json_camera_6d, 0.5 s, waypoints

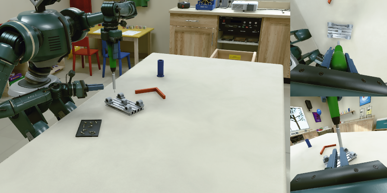R -212 -47 1503, 95 -9 29, 30 34 -89, 10. L -151 -191 1453, 2 92 40, 62 30 -72, 36. Base. Camera 682, -1 -92 -39
{"right": {"position": [-0.212, -0.047, 1.503], "rotation": [0.013, -0.937, -0.350, 0.303, 0.337, -0.891], "gripper": 0.010}, "left": {"position": [-0.151, -0.191, 1.453], "rotation": [0.782, -0.258, 0.568, 0.624, 0.301, -0.721], "gripper": 0.036}, "base": [0.000, 0.000, 0.000]}

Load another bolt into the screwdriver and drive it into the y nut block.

{"right": {"position": [-0.218, -0.078, 1.505], "rotation": [-0.234, -0.919, -0.318, 0.542, 0.148, -0.827], "gripper": 0.010}, "left": {"position": [-0.100, -0.173, 1.521], "rotation": [0.784, -0.252, 0.568, 0.621, 0.305, -0.722], "gripper": 0.026}, "base": [0.000, 0.000, 0.000]}
